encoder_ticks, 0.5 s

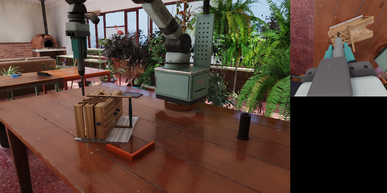R joints 2 44 -7 61 4 75 55, 600 -89 1105, 0 -1 -100, -89 -46 0, 35. Camera 1039 682 1165, -70 -66 -27, -68 73 -1
2071,2551,1972,2744,2096,2901,2671,35

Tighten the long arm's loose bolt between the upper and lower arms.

2072,2548,1972,2754,2095,2895,2669,0
